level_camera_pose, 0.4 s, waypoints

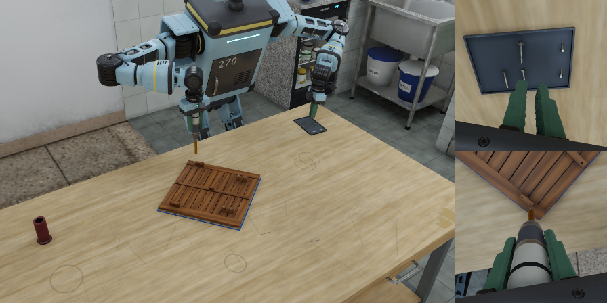R -103 940 1519, 1 100 0, -82 0 -57, 31. L 428 1071 1864, -9 99 -8, 17 -6 -98, 12. Base. Camera 1143, 1 57 82, 100 -3 0
R474735630501600500418500443031 L607768716491599492517494402012 B500500500

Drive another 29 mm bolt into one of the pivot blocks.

R474735630501600500418500443001 L610776721500600500538500407012
